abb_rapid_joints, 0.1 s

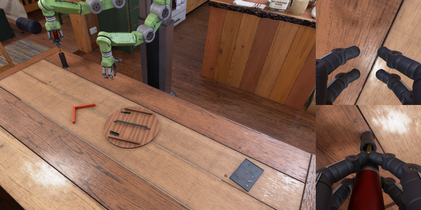R joints 23 4 72 33 50 -136 58, 530 -396 968, 1 -2 -100, 86 -50 2, 0, tips 19 -6 146, 18 7 145, -18 11 146, -18 -12 146. L joints -15 9 26 72 52 -138 -94, 523 83 861, -1 0 -100, 95 33 -1, 23, tips 18 19 147, 18 -19 147, -18 -19 146, -18 19 147. Torso joints 751. Base. Camera 1351 1019 1710, -61 -42 -68, -56 83 0
T_ROB_R: MoveAbsJ [23.4,3.5,71.7,32.7,50.0,-135.8,57.6], vmax, fine, tool0;
T_ROB_R: g_MoveTo 0.0;
T_ROB_R: Set_thumb [18.9,-5.9,145.9];
T_ROB_R: Set_index [18.4,6.9,145.3];
T_ROB_R: Set_middle [-18.4,11.1,146.1];
T_ROB_R: Set_ring [-18.4,-11.6,145.9];
T_ROB_L: MoveAbsJ [-14.6,9.2,26.2,72.1,52.0,-137.8,-94.0], vmax, fine, tool0;
T_ROB_L: g_MoveTo 22.8;
T_ROB_L: Set_thumb [18.4,19.4,146.6];
T_ROB_L: Set_index [18.4,-19.3,146.6];
T_ROB_L: Set_middle [-18.4,-19.4,146.4];
T_ROB_L: Set_ring [-18.4,19.3,146.6];
Set_torso [751.4];
Set_base [0.0,0.0,0.0];

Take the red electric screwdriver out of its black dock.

T_ROB_R: MoveAbsJ [23.2,5.0,78.3,27.5,54.4,-141.8,62.1], vmax, fine, tool0;
T_ROB_R: Set_thumb [18.0,3.4,141.3];
T_ROB_R: Set_index [18.4,-6.7,138.9];
T_ROB_R: Set_middle [-18.4,-5.1,138.6];
T_ROB_R: Set_ring [-18.4,3.5,139.3];
T_ROB_L: g_MoveTo 22.7;
T_ROB_L: Set_index [18.4,-19.2,146.7];
T_ROB_L: Set_middle [-18.4,-19.7,146.5];
T_ROB_L: Set_ring [-18.4,19.6,146.7];
Set_base [0.0,0.2,0.0];
